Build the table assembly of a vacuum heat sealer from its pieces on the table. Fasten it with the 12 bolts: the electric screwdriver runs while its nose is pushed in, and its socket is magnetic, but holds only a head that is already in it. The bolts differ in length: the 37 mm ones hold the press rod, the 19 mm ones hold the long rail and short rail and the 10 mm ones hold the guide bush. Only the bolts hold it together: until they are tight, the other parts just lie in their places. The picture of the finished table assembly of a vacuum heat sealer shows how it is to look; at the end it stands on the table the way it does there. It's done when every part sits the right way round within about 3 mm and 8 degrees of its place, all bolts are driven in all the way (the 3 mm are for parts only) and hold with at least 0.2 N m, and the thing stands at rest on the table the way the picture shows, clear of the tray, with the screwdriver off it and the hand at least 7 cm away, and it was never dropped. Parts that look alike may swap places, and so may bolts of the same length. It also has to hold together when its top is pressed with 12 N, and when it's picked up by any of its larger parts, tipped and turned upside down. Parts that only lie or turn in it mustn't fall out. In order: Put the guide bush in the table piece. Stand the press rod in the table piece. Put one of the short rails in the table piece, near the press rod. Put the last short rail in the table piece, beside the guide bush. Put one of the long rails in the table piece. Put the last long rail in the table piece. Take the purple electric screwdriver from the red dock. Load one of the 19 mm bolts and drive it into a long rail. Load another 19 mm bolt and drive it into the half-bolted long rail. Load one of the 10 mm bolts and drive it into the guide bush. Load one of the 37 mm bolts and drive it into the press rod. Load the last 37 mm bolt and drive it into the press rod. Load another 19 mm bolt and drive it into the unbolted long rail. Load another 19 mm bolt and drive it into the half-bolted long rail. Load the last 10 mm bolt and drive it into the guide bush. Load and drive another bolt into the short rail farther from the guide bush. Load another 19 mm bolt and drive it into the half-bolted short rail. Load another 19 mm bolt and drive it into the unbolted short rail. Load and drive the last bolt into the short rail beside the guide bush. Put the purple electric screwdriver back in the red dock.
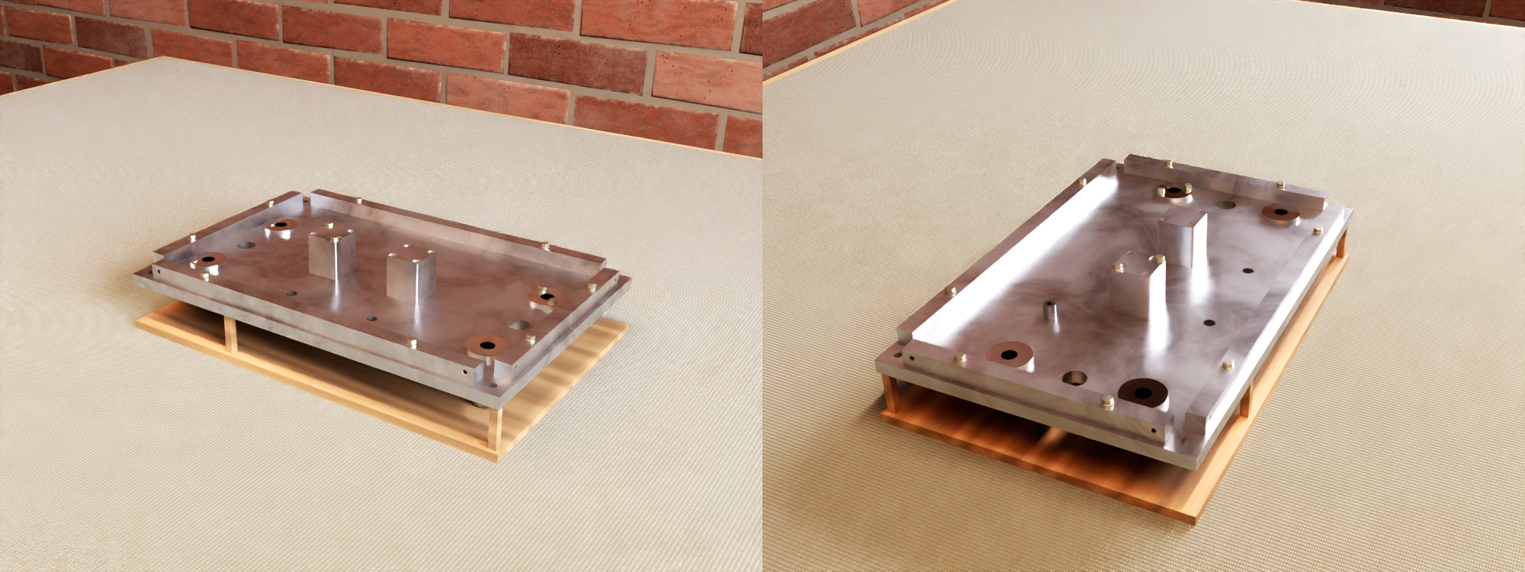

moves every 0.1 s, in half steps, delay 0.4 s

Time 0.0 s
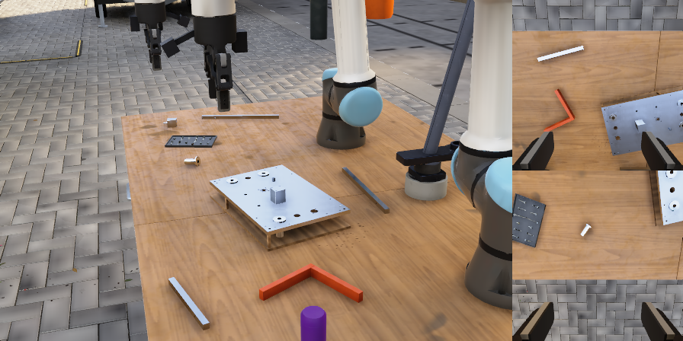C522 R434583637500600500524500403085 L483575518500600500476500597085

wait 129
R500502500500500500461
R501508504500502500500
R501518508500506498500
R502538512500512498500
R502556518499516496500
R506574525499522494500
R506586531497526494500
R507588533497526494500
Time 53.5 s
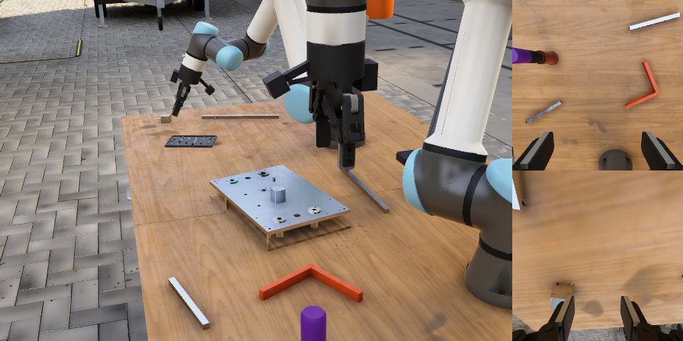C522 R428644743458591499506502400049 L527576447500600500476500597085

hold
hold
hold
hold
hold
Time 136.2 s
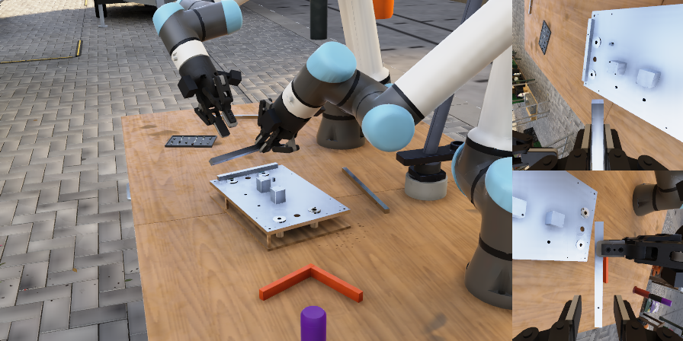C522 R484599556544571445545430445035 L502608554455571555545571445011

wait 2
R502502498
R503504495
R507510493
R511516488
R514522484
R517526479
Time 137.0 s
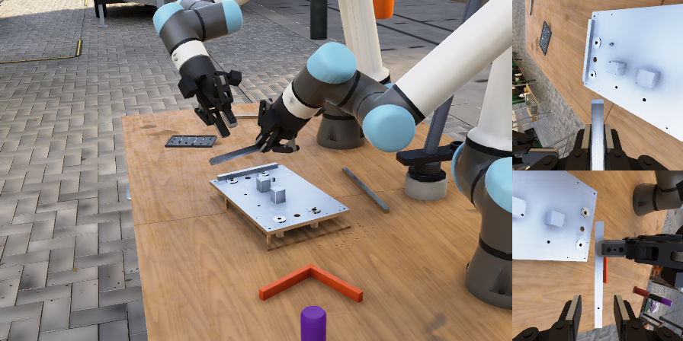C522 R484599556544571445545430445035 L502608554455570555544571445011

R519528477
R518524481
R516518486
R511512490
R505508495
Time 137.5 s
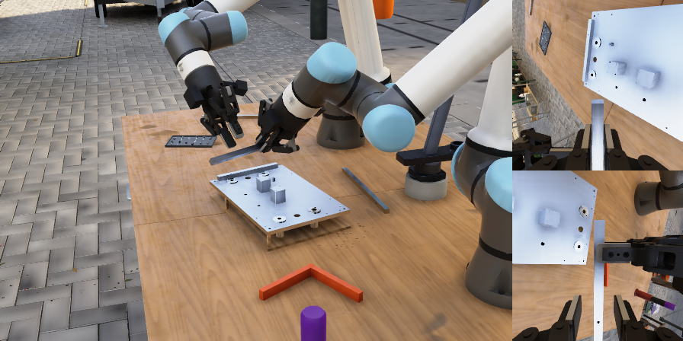C522 R487604552544571445545430445035 L502608554455571555544571445011

hold
hold
R500500500500500500465
hold
hold
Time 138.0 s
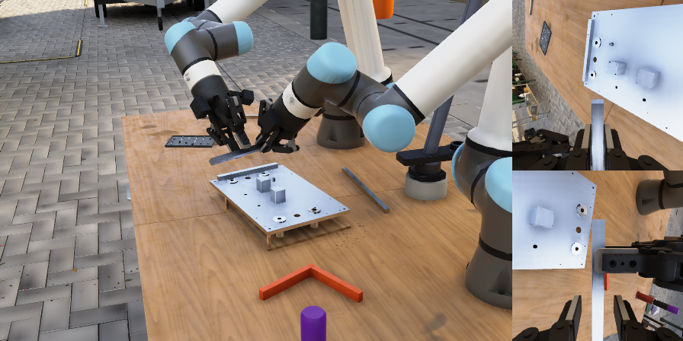C522 R490608549544571445545430445035 L502608554455570555544571445011

hold
hold
hold
hold
hold
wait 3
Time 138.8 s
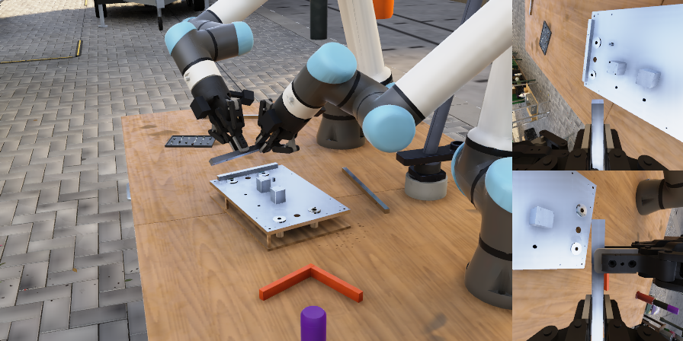C522 R490608549544571445545430445010 L502608554455570555544571445011

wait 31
L500500500500500500523
hold
hold
hold
hold
hold
hold
hold
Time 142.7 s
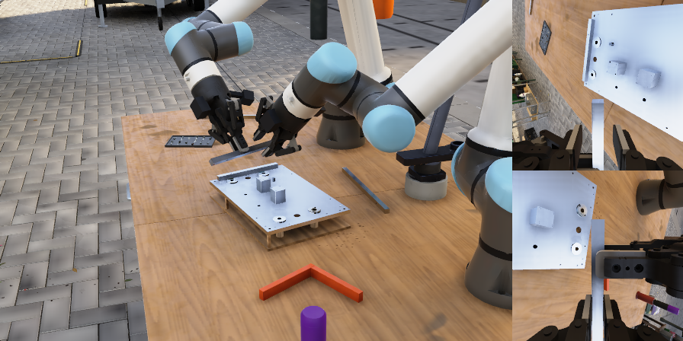C522 R490608549544571445545430445010 L502608554455570555544571445034

L502498500
R498498500 L507490493
R496496503 L514478482
R495492507 L524464468500498498500
R495490507498498502500 L530454455501496496500
R499492506499494506500 L531456447503488490500
R503498504497486510500 L526466442505480479500
R510502501493478521500 L520480439506472471500
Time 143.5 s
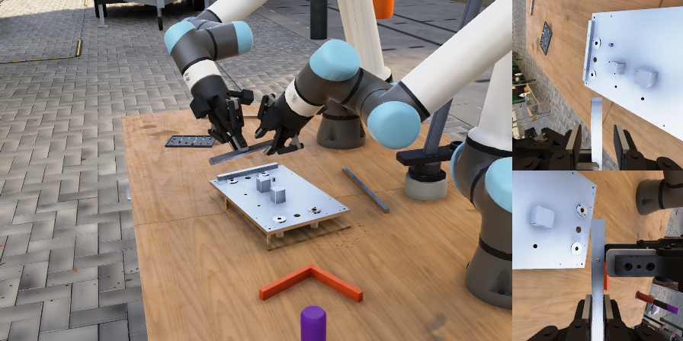C522 R490608549544571445545430445010 L503607553455570555544571445034

R516508498490470528500 L515490435507464465500
R520510497491464534500 L511496436509460464500
R522514497491460536500 L511498436509458462500
R523514495491458536500 L511498436507458463500
R523514495490458532500 L509498436505458465500
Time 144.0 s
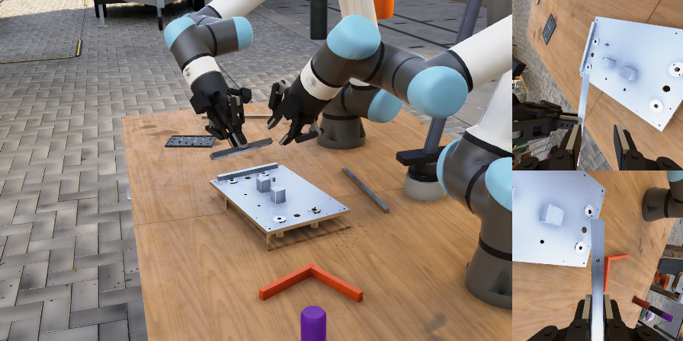C522 R490607551543573447557433453010 L511597538457574552561566456034

R522514497492458531500 L509500436504456467500
R522514497492456531500 L511500434504454467500
R522512495494458531500 L511500434504454469500
R522512495494460527500 L509500436504454469500
R522512497494458527500 L510500440502454471500
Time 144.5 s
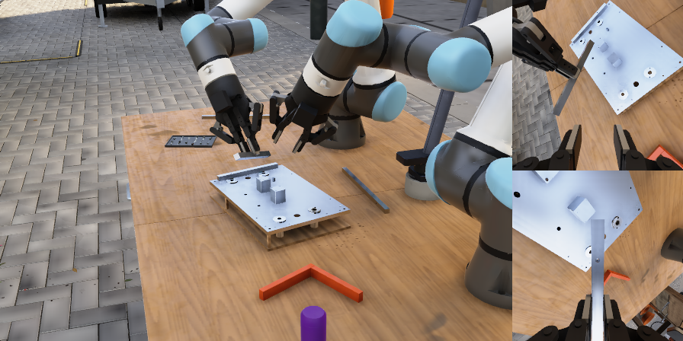C522 R496611549537581455587453486010 L514596520464583543589544490034

R524514497496454527500 L510502440500454474500
R522514497498454527500 L510500440500454474500
R522514495498452527500 L511500436500452474500
R522514495497452525500 L509500434499450476500
R522514495497452525500 L509502434497450476500
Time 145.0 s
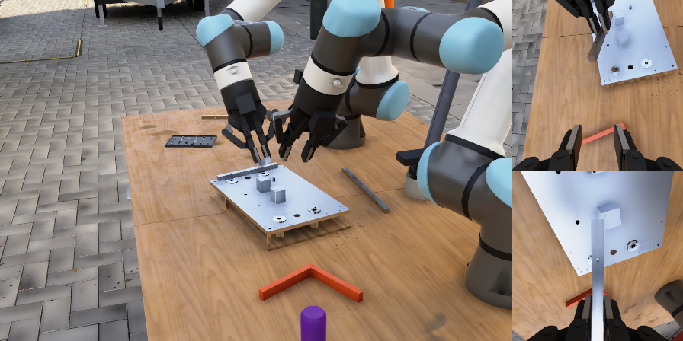C522 R502614548530588463594479526010 L517596503472590533593517533034

R523514495499450524500 L511500434497450476500
R522512497501452522500 L511498436497450478500
R522512497501452520500 L511500436495448478500
R522512495501454518500 L510500438493448481500
R522512495502452518500 L509500436494448483500
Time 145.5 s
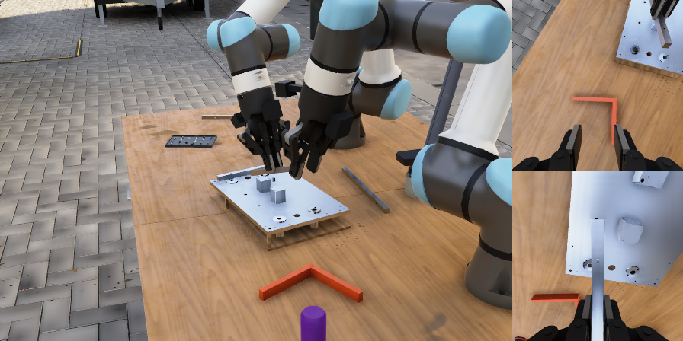C522 R508618547522594473575502566010 L520596486480595523571498571034

R522512495504450518500 L509500434492448483500
R522514495504448518500 L511500434490448483500
R524514497504448516500 L512500438490448487500
R522512497506448513500 L510500444490454489500
R522512497508448513500 L508500453493460491500
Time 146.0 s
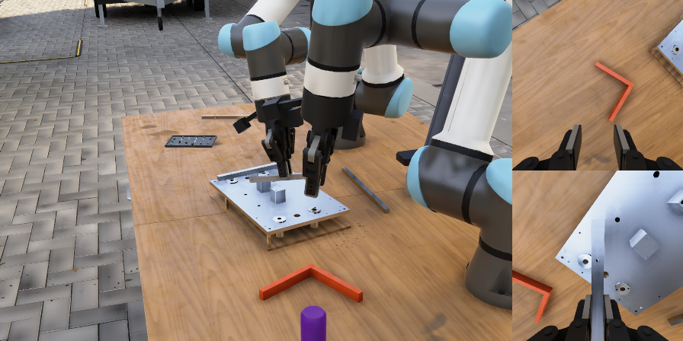C522 R514622546514597482536512592010 L523596469489599512528491595034

R522514495508448513500 L505500465493472493500
R522516497508454511500 L503500479495484497500
R518522498507462509500 L501500492498494498500
R510528499505474505500
R506532499502484502500 L500500500
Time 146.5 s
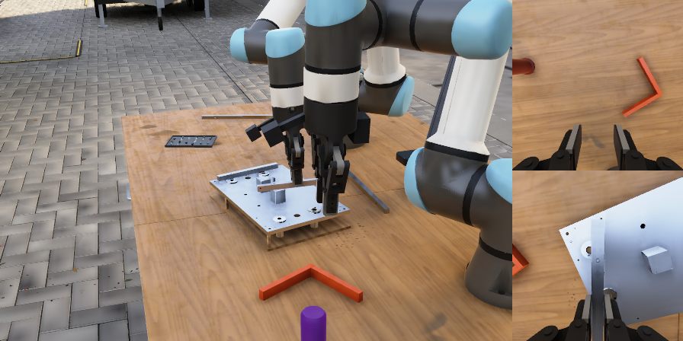C522 R520626545506600493486508599010 L526596453498600502483497598034

R502530500500492502500
R502524500
R500516500
R500506500
hold
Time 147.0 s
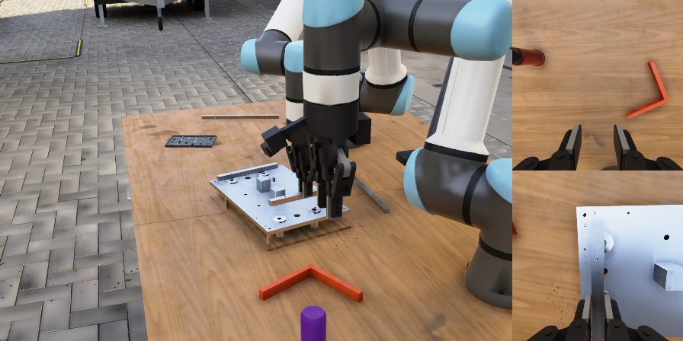C522 R524632544500600499455501590010 L526595450500600500476500597034

hold
hold
hold
hold
hold
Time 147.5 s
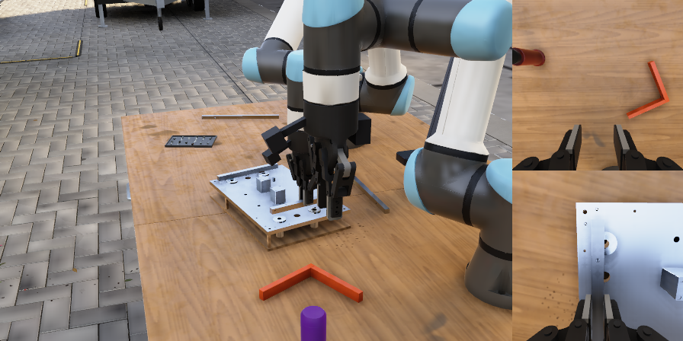C522 R524636544500600499454500589010 L526595450500600500476500597034

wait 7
R500502498
R501504494
R503504492
R503504490
R503506490
R505508491
R505508491502500500500
R503508492
R501508494
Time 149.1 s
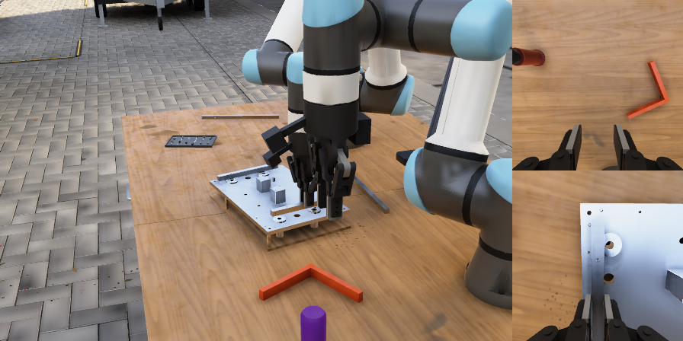C522 R524637542500600499454500589010 L526595450500600500476500597034

R502508498
R500510500
R500508500
R500506500
R500504500
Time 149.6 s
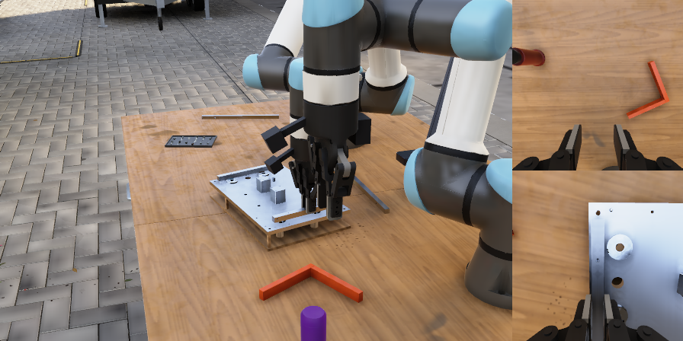C522 R525639540500600500454499589010 L526595450500600500476500597034

R498504500
R498504500
R500504500
R500504500
R500504500
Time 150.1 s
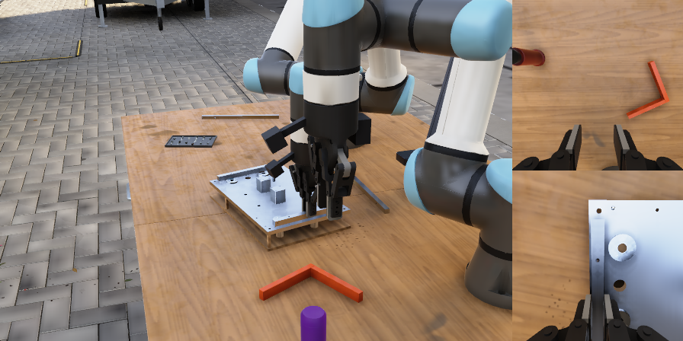C522 R525641540500600500454500589010 L526595450500600500476500597034

R500506500
R500506500
R500500500
hold
hold
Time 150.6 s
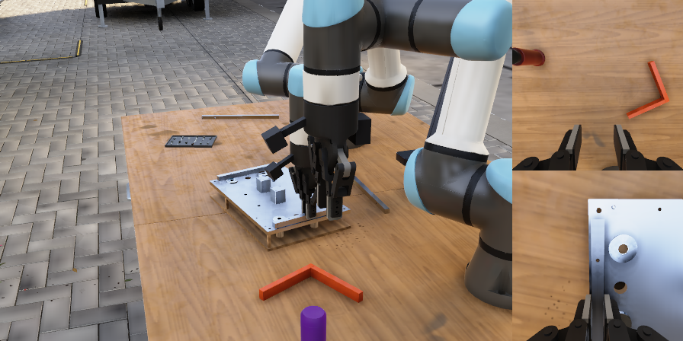C522 R525642540500600500454500589010 L526595450500600500476500597034

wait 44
R498502500
R498504500
hold
R498504500500500500516
hold
R500504500
hold
hold
R500494500
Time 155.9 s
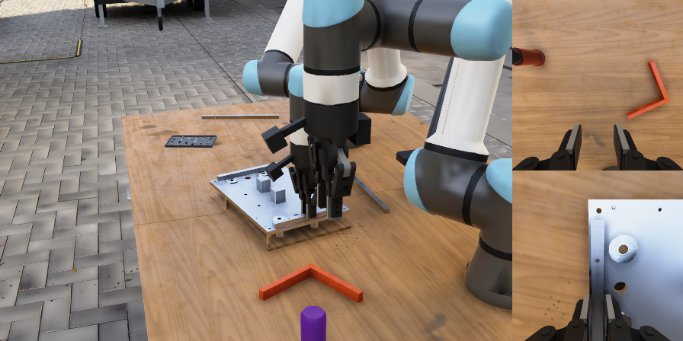C522 R525642540500600500454500589027 L526595450500600500476500597034

R500488500
R500474500
R500458500500500500506
R501450506500506500500
R502452518500514500500
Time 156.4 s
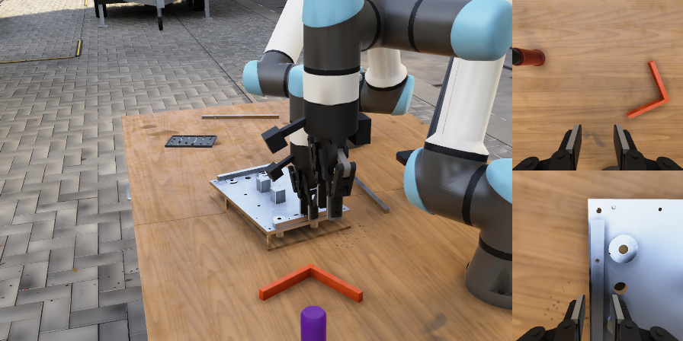C522 R525642540500600500454500589027 L526595450500600500476500597034

R507462533500524500500
R511472547500536500500
R512482559502546500500
R513490565502548500500
R515496567500550500500
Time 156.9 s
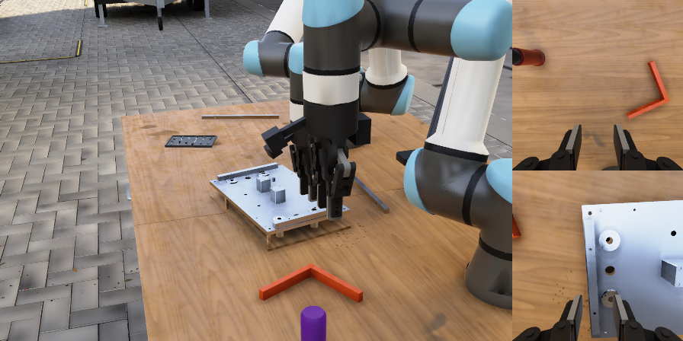C522 R526631543500600500461500592033 L526596450500600500476500597034

R516500569500552500500
R516506569502552500500
R516510569502550500500
R516512569502550500500
R516516569502552500500
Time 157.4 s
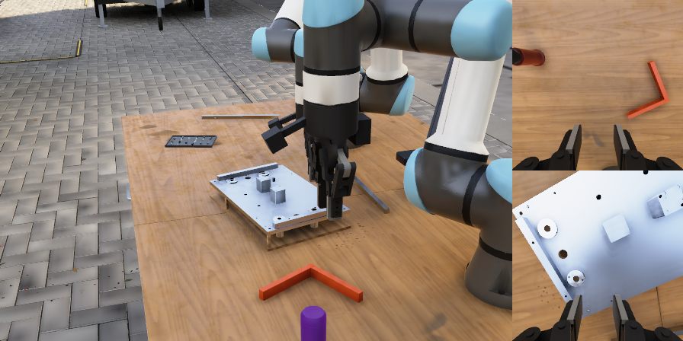C522 R530627560500600499504501600033 L526596450500600500476500597034

R513518567502550502500
R515520567502550502500
R515522567500550500500
R516528569500552500500
R518532568502552500500
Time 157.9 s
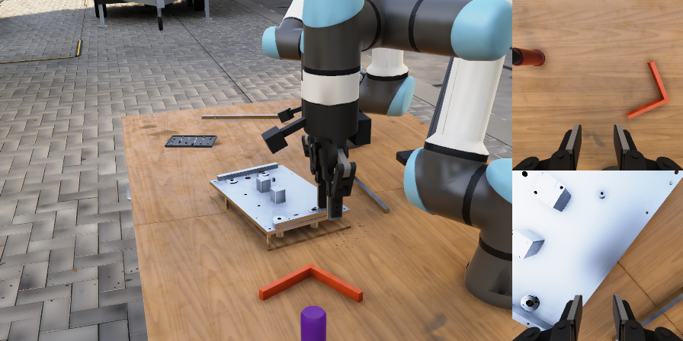C522 R534631578500600499551501586033 L526596450500600500476500597034

R515536567502550500500
R513534561500544500500
R512532557500542500500
R510524541502532500500
R506516527502520500500
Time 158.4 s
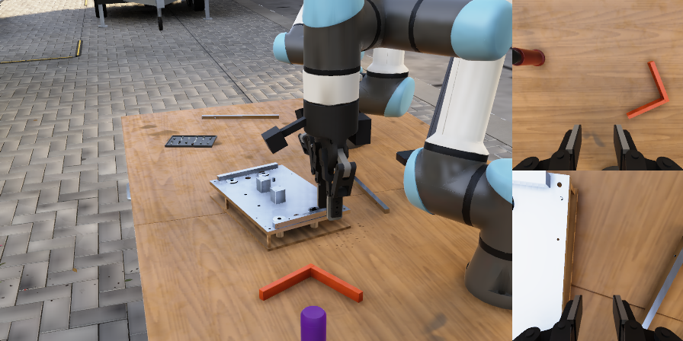C522 R538638597500600499586500552033 L526596450500600500476500597034

R502506512502508502500
R501502504
hold
R500500500500500500500
hold
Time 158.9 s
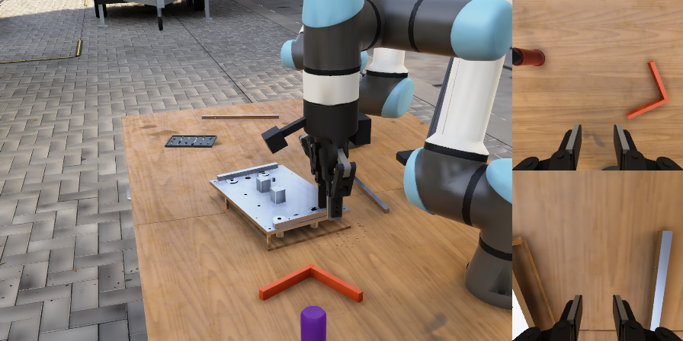C522 R541645608500600499597500525033 L526595450500600500476500597034

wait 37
R504500499
R514500498
R528500498
R546502498
R562502495
R570500492
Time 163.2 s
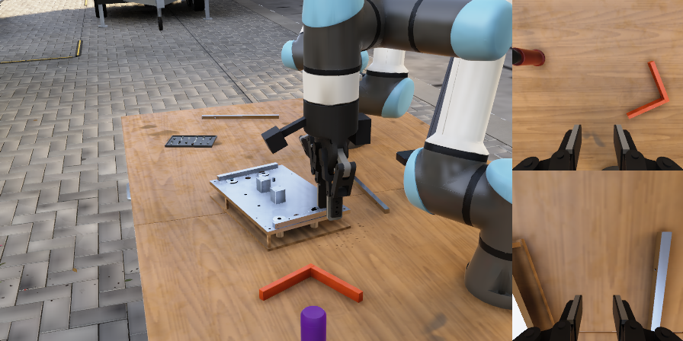C522 R541645609499600500597501524033 L526595450500600500476500597034

R566500493
R550502495
R532502496
R516500498
R504500499
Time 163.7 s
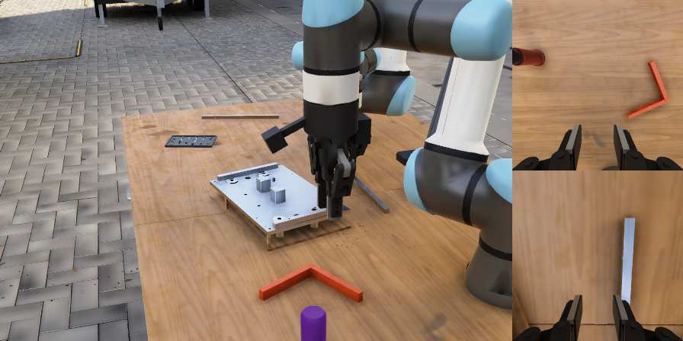C522 R555645607499600500597501524033 L526595450500600500476500597034

hold
hold
hold
hold
hold
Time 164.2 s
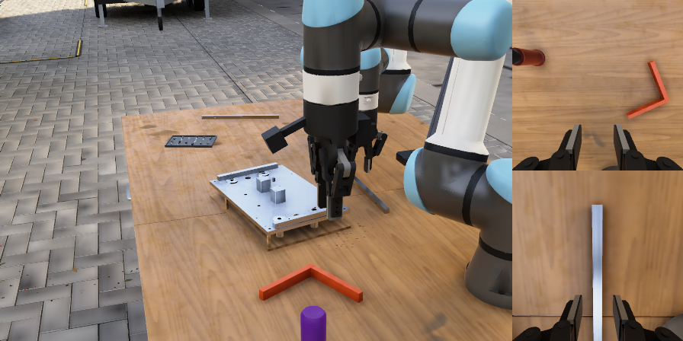C522 R562645606499600500597501524033 L526595450500600500476500597034

hold
R500504500
R500510500
R500518502
R500522502
R500526500
R500526500
R500520500
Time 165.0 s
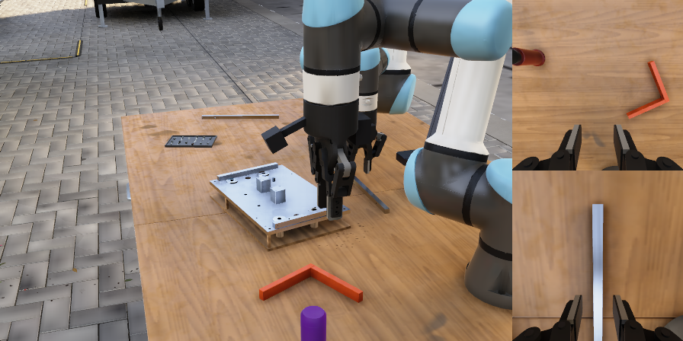C522 R562647606499600500597501524033 L526595450500600500476500597034

R500514500
hold
hold
R500500500
R500500500500500500467
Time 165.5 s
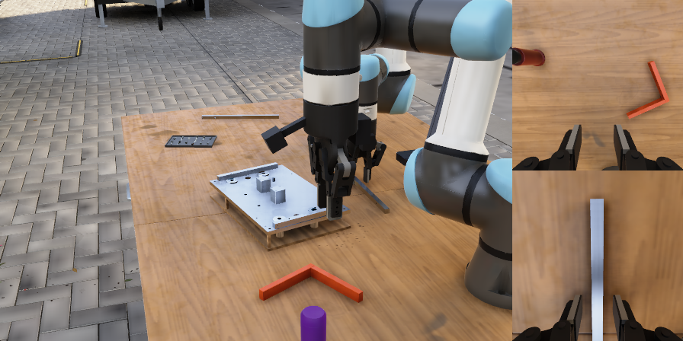C522 R562652607500600500597500524033 L526595450500600500476500597034

hold
hold
hold
hold
hold
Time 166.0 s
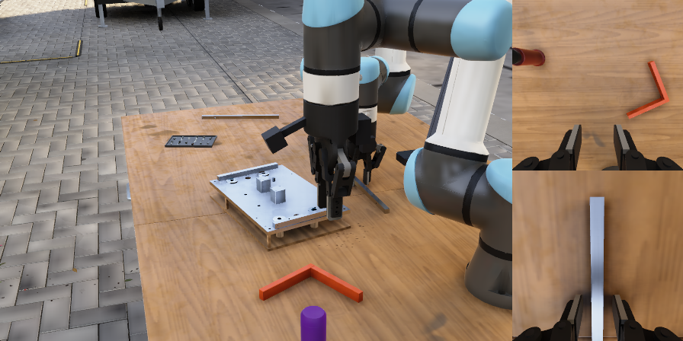C522 R562654607499600500597501524022 L526595450500600500476500597034

hold
hold
hold
hold
hold
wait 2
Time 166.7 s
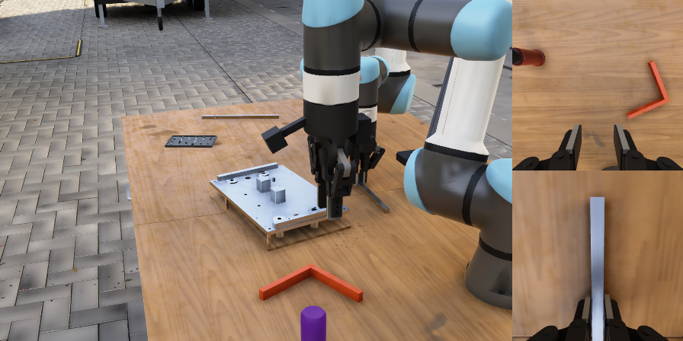C522 R562654607499600500597501524011 L526595450500600500476500597034

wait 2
L500500502
R500492498 L498500512504502499500
R500480498 L496502527506504499500
R500460500 L494502545512506498500
R500444500 L493504566518508498500
R495434497498496500500 L490504586522512497500
R488430489496492501500 L488504603526514498500
R474436475492486501500 L490504602526514498500
R456444462486476504500 L490504600526514498500
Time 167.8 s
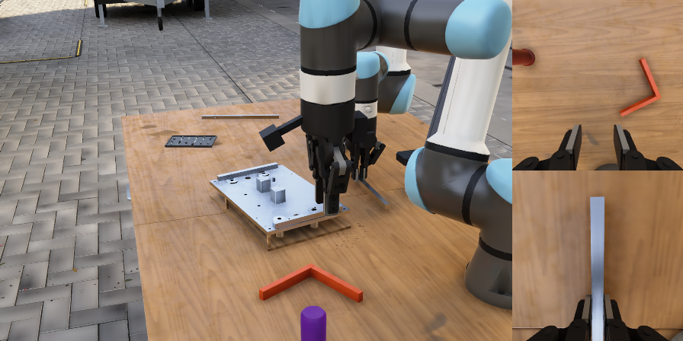C522 R562649607499600500597501524011 L525596456501600505479495598034

R440454448479466509500 L488502605528514500500
R429462437471460512500 L487502609530514500500
R426468436472460514500 L485504609530514500500
R429470437472462516500 L486502605531512502500
R426466434472460518500 L488502605529512504500
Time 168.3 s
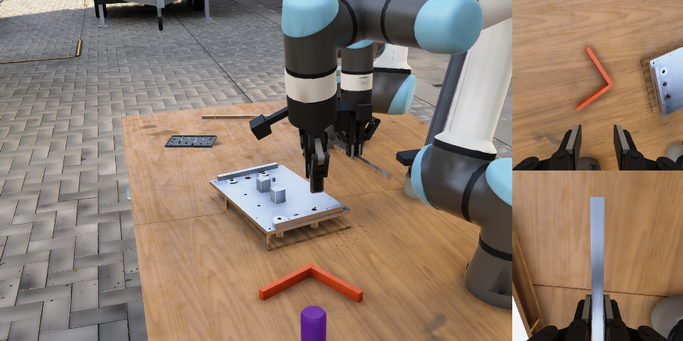C522 R557632602498600493594504535011 L523597482505597525490475596034

R424464432471458522500 L488502599529512504500
R424466432471460524500 L488502601529512504500
R424466432471462526500 L488502603529510504500
R424466432472462528500 L489504594527508504500
R426468434472464530500 L490504576523508503500
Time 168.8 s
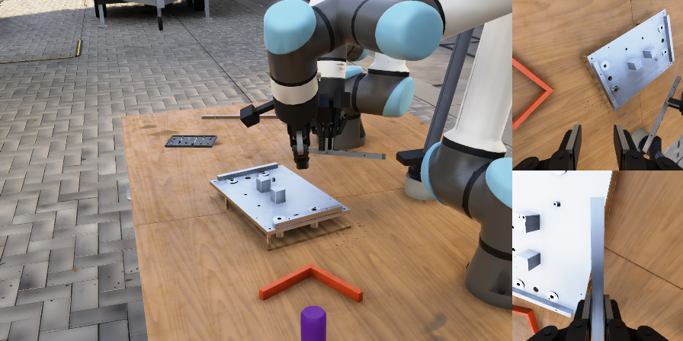C522 R537623584493594467572527563011 L520598511509587548502452588034

R433470439474468530500 L493502553519506503500
R440472446478472527500 L495500535512502502500
R456478460483480521500 L497500519506500501500
R474488475488488512500
R488496488
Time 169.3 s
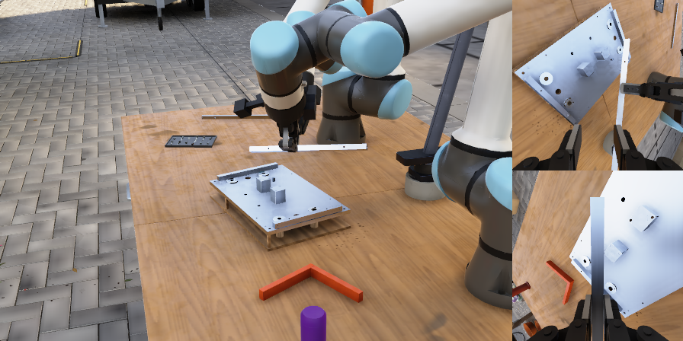C522 R516613566488581442536558574011 L517599536513575565512434574034

hold
R500498500
hold
R500500500
hold
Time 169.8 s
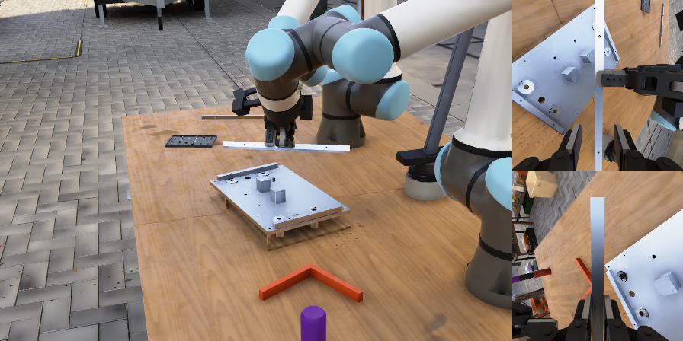C522 R506609557486571431513570570011 L516599541514571569513430570034

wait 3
L501502504
L503506508
L504514514
L505520520
L508526525
L508528527
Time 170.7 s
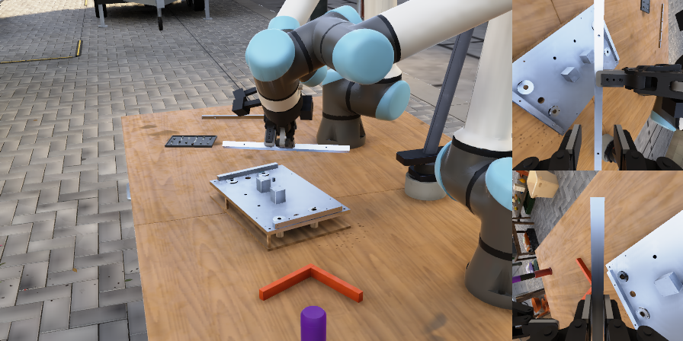C522 R506609557486571431513571569011 L516599542513571569513430570034

L506526525
L503520522
L502514516
L503508510
L503504504
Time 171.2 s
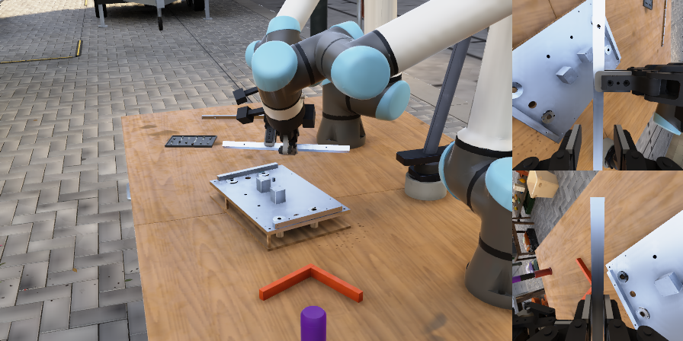C522 R506609557486571431513571569011 L518605547514571569513430570034

hold
hold
L498498500500500500466
hold
L500500500
